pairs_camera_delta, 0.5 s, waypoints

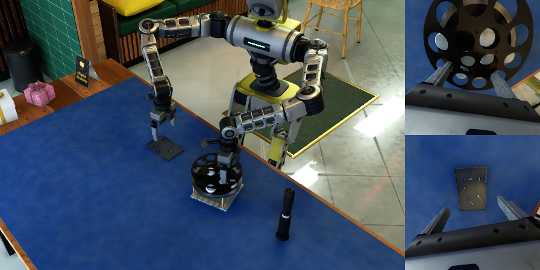R -160 -20 1883, 0 77 64, 54 -54 65, 110. L 94 136 1664, 2 77 63, 33 -60 73, 90. Base. Camera 1280, -1 -77 -64

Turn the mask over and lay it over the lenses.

R: rotation rx=-0.1 ry=+0.2 rz=-0.2 | L: position x=+1 y=+14 z=+11 rotation rx=+0.0 ry=-0.1 rz=+0.0 grip=-9 | base forward=+0 left=+0 turn_left=+0.0
